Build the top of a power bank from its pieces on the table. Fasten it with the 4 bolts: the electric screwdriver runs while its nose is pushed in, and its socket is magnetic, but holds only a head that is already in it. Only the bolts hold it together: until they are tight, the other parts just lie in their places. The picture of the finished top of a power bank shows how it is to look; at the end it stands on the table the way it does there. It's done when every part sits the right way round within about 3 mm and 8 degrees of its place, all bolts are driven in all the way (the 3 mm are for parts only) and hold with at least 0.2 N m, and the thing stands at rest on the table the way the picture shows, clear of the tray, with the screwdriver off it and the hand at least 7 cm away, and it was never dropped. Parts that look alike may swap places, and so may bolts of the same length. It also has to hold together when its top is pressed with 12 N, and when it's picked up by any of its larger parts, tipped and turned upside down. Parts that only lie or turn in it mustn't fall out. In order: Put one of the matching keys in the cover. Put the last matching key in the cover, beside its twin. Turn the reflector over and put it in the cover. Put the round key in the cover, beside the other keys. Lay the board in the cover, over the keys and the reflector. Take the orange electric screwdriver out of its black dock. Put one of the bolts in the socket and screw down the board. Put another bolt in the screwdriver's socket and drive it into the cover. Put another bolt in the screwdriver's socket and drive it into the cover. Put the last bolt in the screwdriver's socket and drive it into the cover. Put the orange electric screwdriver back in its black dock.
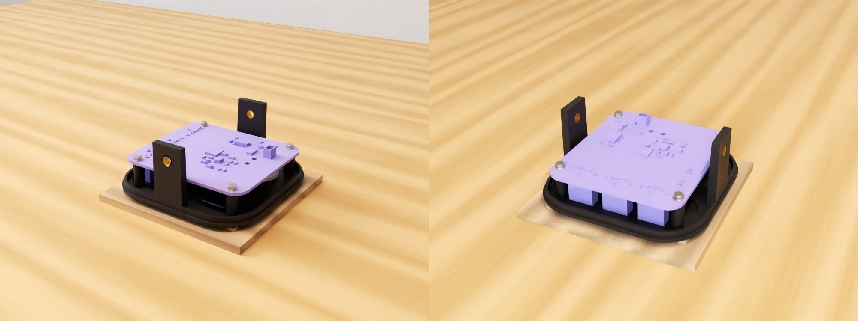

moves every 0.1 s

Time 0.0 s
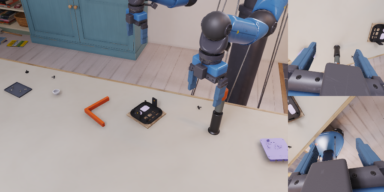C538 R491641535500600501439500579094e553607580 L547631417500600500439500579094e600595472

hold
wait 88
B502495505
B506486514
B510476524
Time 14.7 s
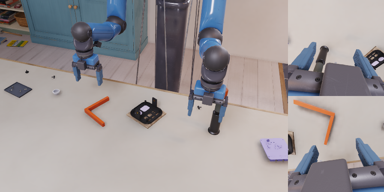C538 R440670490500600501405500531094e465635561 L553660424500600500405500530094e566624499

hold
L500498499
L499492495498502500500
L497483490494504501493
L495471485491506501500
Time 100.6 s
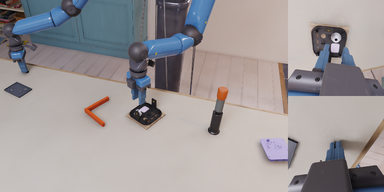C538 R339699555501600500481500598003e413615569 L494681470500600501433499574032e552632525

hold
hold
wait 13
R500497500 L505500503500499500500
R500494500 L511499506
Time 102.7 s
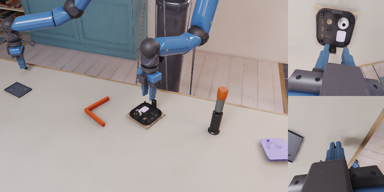C538 R340692554501600500479500598003e417619569 L507679477499600500429499571032e562636534

R527484485500491500500 L541497524500495499500
R537490480500488500500 L541497523500494499500
R543494477500485500500 L541497523500494500500
R545495475500484499500 L541497523500493500500
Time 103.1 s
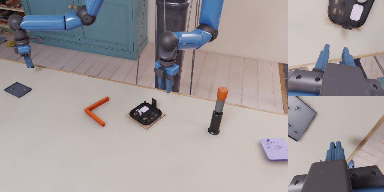C538 R355686546500600500463500593003e432627568 L525678488499600500424499565032e576637548

R546496474500484499500 L539497522500492499500
R546496474500483499500 L536497520500492499500
R546497474500482500500 L528498515500494499500
R546497474500481500500 L518498510500496500500
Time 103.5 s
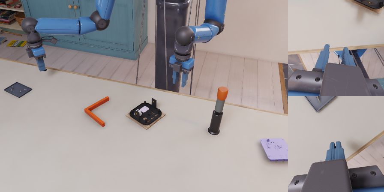C538 R375684535500600500441499580003e447633568 L540677496500600500417500556032e584636561

R545497475500480499500 L509499505500498500500
R545496475500480499500
R545496474500480499500
R545496474500479499500
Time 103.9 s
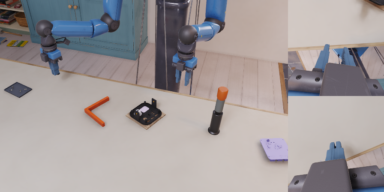C538 R394683523500600501419499559003e459636570 L543677497500600500416500554032e586635563

R545497475500478499500
R546498475500477500500
R545499474499477500500
R544499474499477499500
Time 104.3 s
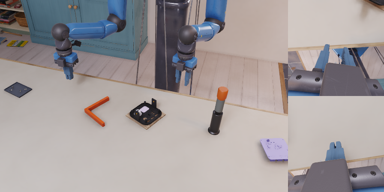C538 R414681512499600501404499528003e466637572 L543677497500600500416500554032e586635563

R544499474500476499500
R545499474500476499500
R546499474500476499500
R545498474500476499500
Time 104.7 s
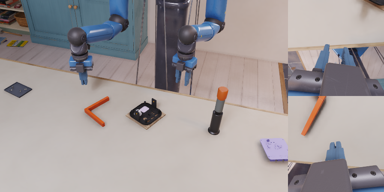C538 R434681501500600501400500492003e468637572 L543677497500600500416500554032e585635563

R545499473499476499500
R545500473499476499500
R545500473500477500500
R545499473500478500500
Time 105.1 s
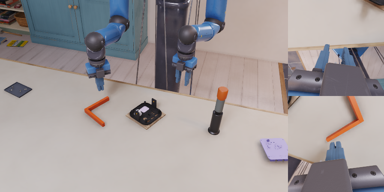C538 R454681490499600501409500458003e469636566 L543676497500600500416500554032e585635563

R546500473500478499500
R546501473500479499500
R545501473499480499500
R545501473499480499500
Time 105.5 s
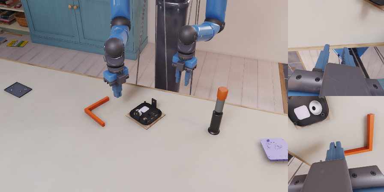C538 R473681478499600501427500431003e472635557 L543677497500600500416500554032e585635563

R545501474500481500500
R545501474500482500500
R544501475500483499500
R541500476500485499500
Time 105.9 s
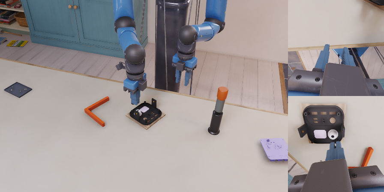C538 R493682467499600501449501414003e478630545 L543677497500600500416500554032e585635563

R532499482499488499500
R521499488499492500500
R511500494500496500500
hold
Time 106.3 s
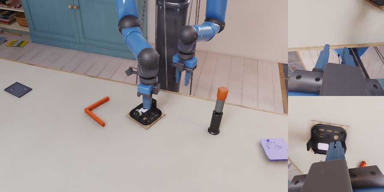C538 R503682461499600501461500408003e483627538 L543677497500600500416500554032e586635563

hold
hold
hold
hold
hold
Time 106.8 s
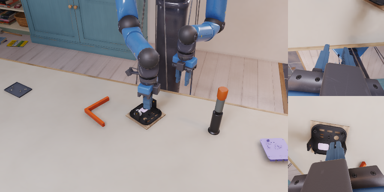C538 R503682461499600501461501408003e483627538 L543677497500600500416500554032e585635563

R499502501499500499500
R498505501
R497510501498500495500
R497515501496500491500
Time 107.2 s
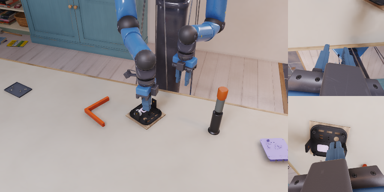C538 R502685461505600498461500408003e482628540 L543677497500600500416500554032e585635563

R500518500494500488500
R502518499493500485500
R503516499494500487500
R502513500496500492500
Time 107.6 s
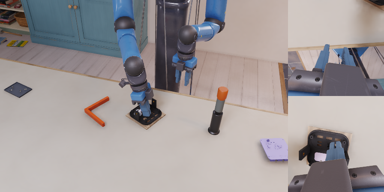C538 R503693461523597490461500408003e477631546 L543676497500600500416500554032e585635563

R501509500498500496500
R501505500
R500503500
hold
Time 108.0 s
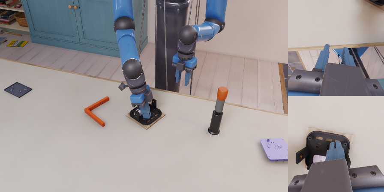C538 R503695461525596489461500408003e477631547 L543677497500600500416500554032e585635563

hold
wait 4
R500500500
R500501500
R500502501
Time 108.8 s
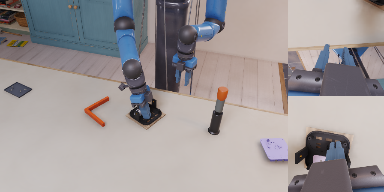C538 R503695461525596489461499408003e477631547 L543677497500600500416500554032e585635563

R499502501
R498501501
R498500501
R498500501501500501500
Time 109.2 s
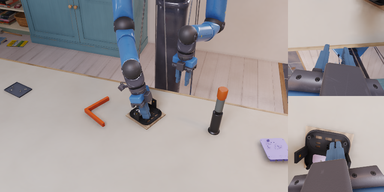C538 R503696461525596489461500408003e476631547 L543677497500600500416500554032e585635563

R498501501501500502500
R499501500502501504500
R500501500502501505500
R500501500502500505500
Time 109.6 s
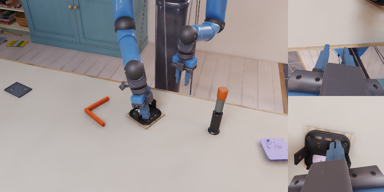C538 R503696461520598491461500408003e477631546 L543677497500600500416500554032e586635563

R500501501502500505500
R500500501502500505500
R500500501502500505500
R501501500502500505500
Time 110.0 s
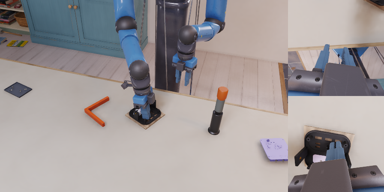C538 R503696462512599494461499408003e479630544 L543677497500600500416500554032e586635563

R501501500502500504500
R500501500502500504500
R500501500502500504500
R500501500502500504500
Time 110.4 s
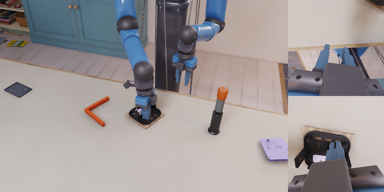C538 R503697461506600497461500408003e481628541 L543677497500600500416500554032e585635563

R500501500502500504500
R500501500501500504500
R500501500501500503500
hold
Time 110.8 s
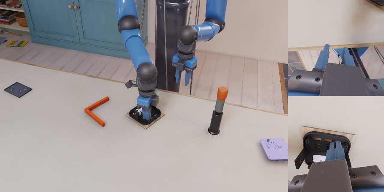C538 R503697461500600500461500408003e482627539 L543677497500600500416500554032e585635563

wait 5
R500500500500500500515
R500500500500500500506
hold
hold
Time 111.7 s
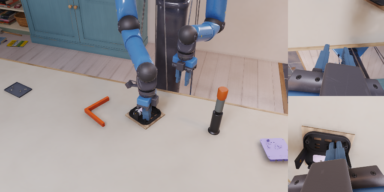C538 R503697461500600500461500408008e482627539 L543677497500600500416500554032e585635563

hold
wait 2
R500498500
R500495500
R500489500
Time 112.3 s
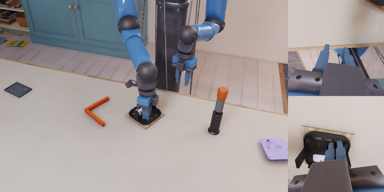C538 R503696461500600500461500408008e482627539 L543677497500600500416500554032e585635563

R500482500
R500474500
R500470500
R500474500
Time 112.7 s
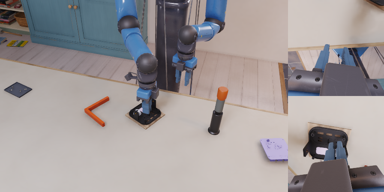C538 R503686461500600499461500408008e482628540 L543677497500600500416500554032e585635563

R501481500
R501490500
hold
hold
hold
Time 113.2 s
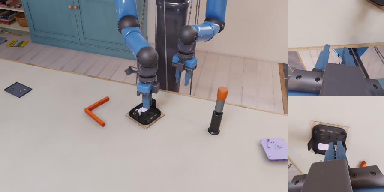C538 R503681461500600500461500408008e482628539 L543677497500600500416500554032e585635563

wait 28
L501499500500499500500
L505497500500494500500
L510493499500487500500
L517487496499477500500
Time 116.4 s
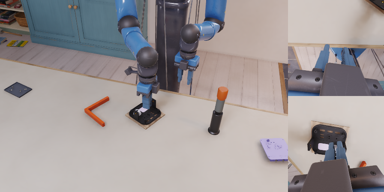C538 R503681461500600500461500408008e482628539 L546674497500600500409500542032e585635564

R500499500 L524482493498467501505
L527479490496461502500
L527479486495458503500
L526479482494457504500
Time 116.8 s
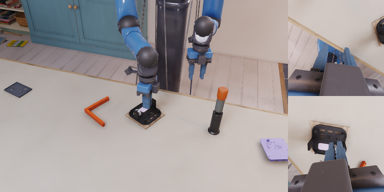C538 R503681461500600500461500408008e482627539 L558665492497600493402496483037e582634568

L525480480493457504500
L525482479494457504500
L526484478494457504500
L527487477494458505500
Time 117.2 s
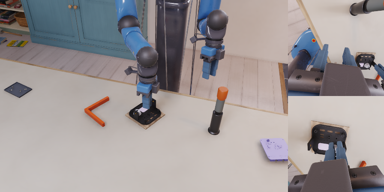C538 R503681461500600500461500408008e482627539 L569658482499598482433486427037e576635565

L527490476495458505500
L528494475497457505500
L528499474498457506504
L529504475499457506500
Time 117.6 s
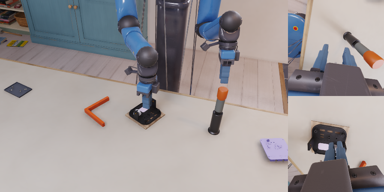C538 R503681461500600500461500408008e482627539 L581656471503598478492479403040e574637555

L529509476501457506500
L530514477504457506500
L530519477506458506500
L529523476506459505500
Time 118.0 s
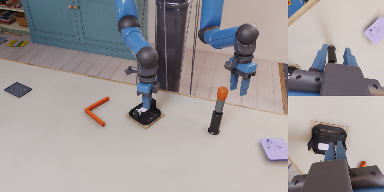C538 R503681461500600500461500408008e482627539 L595663461505599488555487417041e575637541

L528526474506461504500
L527526472504465503503
L527524469502468502500
L527523467500471501500
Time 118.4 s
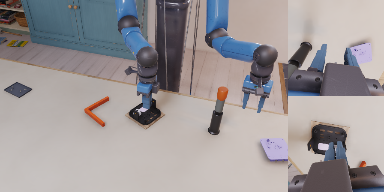C538 R503681461500600500461500408008e482628539 L607674448504600497590495456044e580635526

L527524465499473500497
L526525466498475500500
L524524469498478500500
L519523476498483500500
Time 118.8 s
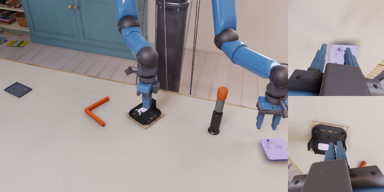C538 R503681461500600500461500408008e482628539 L618685434505600497599495491042e587630512

L513522483498488500500
L506517491498494499500
L501512497
L499506499
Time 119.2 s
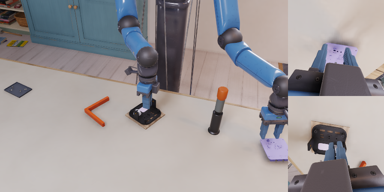C538 R503681461500600500461500408008e482627539 L621692431505600496600494499042e589627507

hold
L499500500500500500503
hold
hold
L500499500500500500497
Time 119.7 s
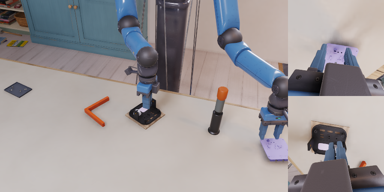C538 R503681461500600500461500408008e482627539 L620693431506600496600494499045e589627507

hold
hold
hold
L500500500500500500508
hold
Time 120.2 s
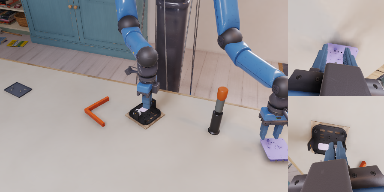C538 R503681461500600500461500408008e482627539 L620692430506600496600494499039e589627507

hold
L500499500500500500497
hold
hold
hold
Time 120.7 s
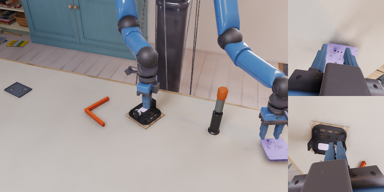C538 R503681461500600500461500408008e482627539 L620692430505600496600494499042e589627507

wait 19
L500500501500500500493
L500501501
L500502500
L500505500500499501504
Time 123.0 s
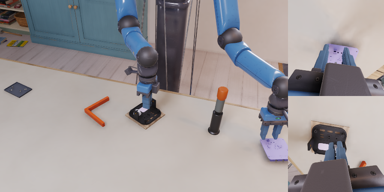C538 R503681461500600500461500408008e482627539 L620693431505600496600495499033e589627507

L499507500500499501493
L499507500
L500505500
L500503500500500500504
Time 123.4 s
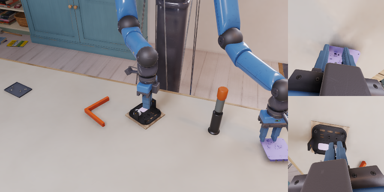C538 R503681461500600500461500408008e482627539 L620696430505600496600495500028e589627507

L500501500500500500504
L500500500500500500504
L500500500500500500504
L500500500500499500493
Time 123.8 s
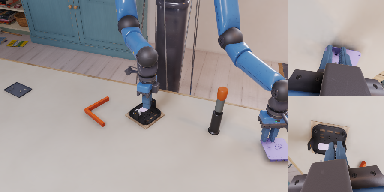C538 R503681461500600500461500408008e482627539 L620696430504600496600496500020e589627506

hold
hold
hold
hold
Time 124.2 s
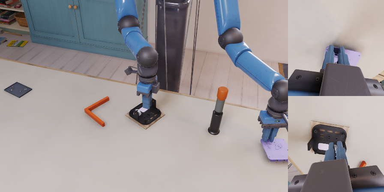C538 R503681461500600500461500408008e482627539 L620696430504600496600496501013e589627506

L500500501500500500495
hold
L500500500500500500497
hold
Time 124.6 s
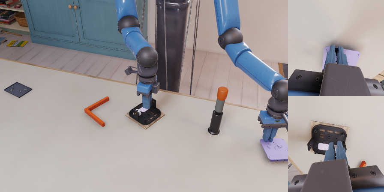C538 R503681461500600500461500408008e482627539 L620696430504600496600496501007e589627506

hold
hold
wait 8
R498500504500502500500 L500498500
R494499510500505500500 L500496500
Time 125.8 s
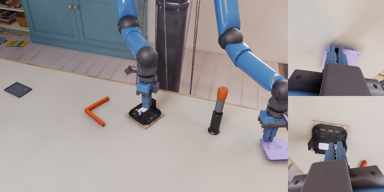C538 R502681463500600500459500409008e482628540 L620696430504600496600496501007e589627506

R488498520500510500500 L500490501
R482498531500515500500 L499482501500501500500
R479498539501519500500 L496475500500506499500
R477497542501521500500 L491471498500512499500
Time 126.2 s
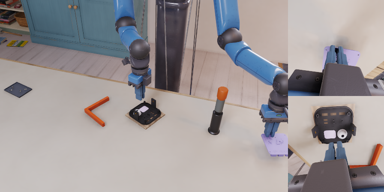C538 R494680476500600500438500422008e478633552 L619687430505600496600495495007e589628507

R476497542500523500500 L483471495501522500500
R475497542501523500500 L475472492501533500500
R475497542501524500500 L469473491501540499500
R475497543501525501500 L465475492502543499500
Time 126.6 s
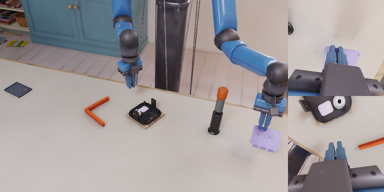C538 R484678495500600500414500449008e473637570 L607675427504600496584494446007e585628506

R476497543501525501500 L463476492502544499500
R476497542501526500500 L463477493502544499500
R477497541500526500500 L461479494501544499500
R478497539500525500500 L459481495501544499500
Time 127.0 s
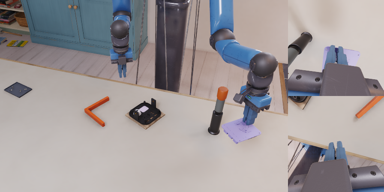C538 R473677514500600500401500486008e471637589 L590666424503600496531495405007e580627504

R482497531501521500500 L458483497501544499500
R488498521501515500500 L458485498501544499500
R493500511501508501500 L457487498501544499500
R497500504 L456488498500544499500
